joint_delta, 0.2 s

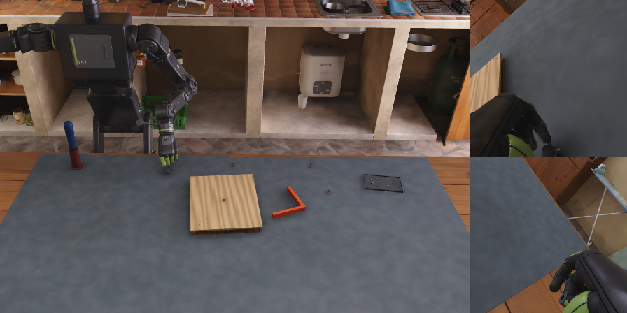R joints 87 72 -88 106 86 -51 5, 498 -302 262, 2 2 -100, 87 50 2, 16, tips 17 25 107, 17 68 108, 7 44 74, -10 40 66, -21 39 59. L joints -26 24 1 127 8 -65 24, 323 290 27, 0 1 -100, -99 -15 0, 0, tips 18 -38 104, 19 -56 105, 7 -43 70, -10 -40 63, -21 -39 57. Torso joints 467. Base. Camera 1928 571 1201, -82 0 -57, 0 100 1

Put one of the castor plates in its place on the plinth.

R500500500500500500500501t500500500i500500500m500500500r500500500l500500499 L505492488480496520498501t500498500i500501500m500500498r500500498l501500499 B500500500
